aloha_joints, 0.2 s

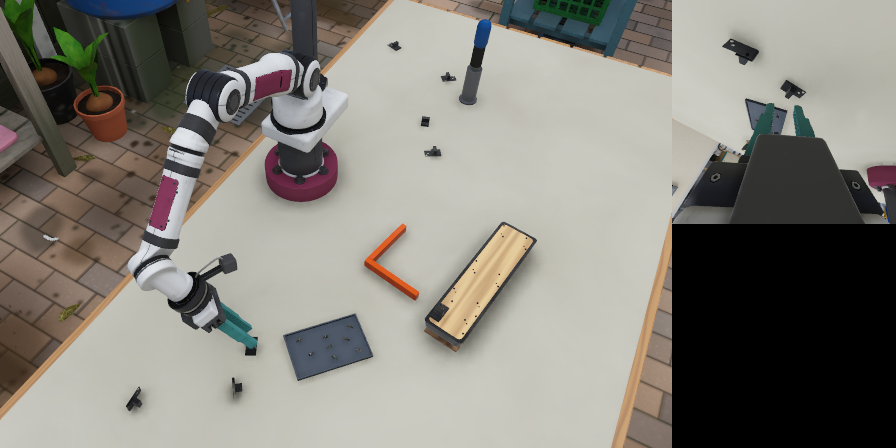R joints 85 57 75 9 76 2, 151 -434 814, 44 25 -86, -77 61 -21, 28. Camera 539 -804 1764, -31 55 -78, 87 49 1
[1.480, 0.989, 1.315, 0.155, 1.333, 0.031, 0.35]

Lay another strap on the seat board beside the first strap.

[1.413, 0.923, 1.385, 0.082, 1.194, -0.127, 0.35]
